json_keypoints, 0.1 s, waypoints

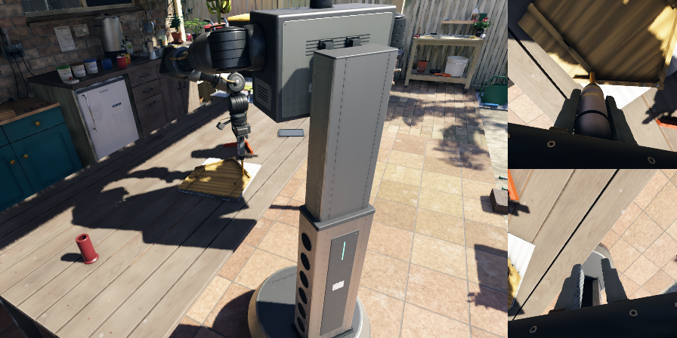R 450 -171 237, 0 0 -100, 0 -100 0, 25. L 387 141 150, -1 -1 -100, 99 -11 0, 32. Base. Camera -753 518 767, 80 -30 -51, -38 -93 -4
{"right": {"points": [450.1, -171.4, 356.9, 450.3, -148.7, 236.9, 450.3, -194.2, 237.0]}, "left": {"points": [387.1, 142.3, 269.7, 412.4, 138.1, 149.6, 360.6, 144.0, 149.8]}, "base": [0.0, 0.0, 0.000]}

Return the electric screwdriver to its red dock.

{"right": {"points": [450.5, -171.1, 357.3, 450.6, -148.5, 237.3, 450.6, -194.0, 237.3]}, "left": {"points": [386.6, 144.1, 266.6, 395.8, 140.9, 146.5, 375.8, 143.2, 146.6]}, "base": [0.0, 0.0, -0.001]}
